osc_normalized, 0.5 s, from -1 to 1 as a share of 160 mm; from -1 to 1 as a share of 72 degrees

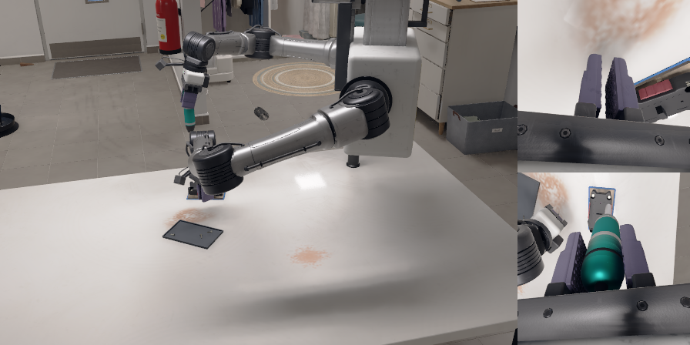R 566 -49 311, 25 10 -96, 36 -93 0, 32. L 492 82 63, 1 1 -100, 76 -65 0, 9. Base. Camera 62 1578 948, 16 -87 -46, -99 -17 -2

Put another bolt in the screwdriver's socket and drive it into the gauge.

[0.000, 0.000, 0.000, 0.000, 0.000, 0.000, 1.00, -0.047, 0.154, -0.005, -0.156, 0.053, 0.503, 0.80, 0.000, 0.000, 0.000]
